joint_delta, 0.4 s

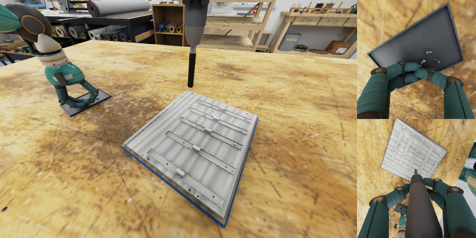R joints 114 29 -81 86 -70 86 69, 409 58 288, -5 1 -100, -98 -19 5, 21, tips 0 -19 144, 12 21 146, -12 18 146. L joints 56 76 -73 87 -94 61 -30, 434 441 4, 0 0 -100, 60 -80 0, 0, tips 0 6 128, 12 -4 130, -12 -4 130. Torso joints 481. Base. Head 15 45. Camera 187 21 277, 68 18 -71, 26 -97 0

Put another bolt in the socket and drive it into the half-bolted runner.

R500500500500501501500485t500522490i500477490m500484494 L505509504509504508501500t500498499i500501499m500501499 B500500500 E499500
